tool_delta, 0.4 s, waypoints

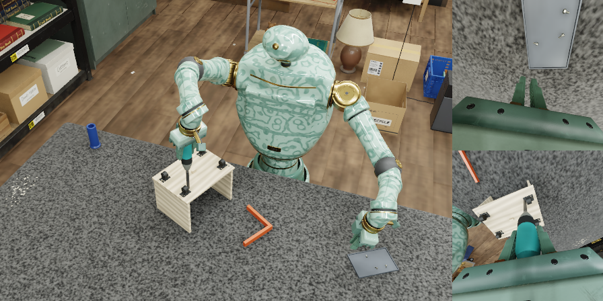R -116 983 1096, -15 97 18, -76 0 -65, 37. L 455 1250 943, -21 97 13, -10 11 -99, 11. Base. Camera 2087, 1 66 75, 100 -2 0

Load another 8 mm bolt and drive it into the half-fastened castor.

R500500498500500500463 L573533514495526562500 B500500500
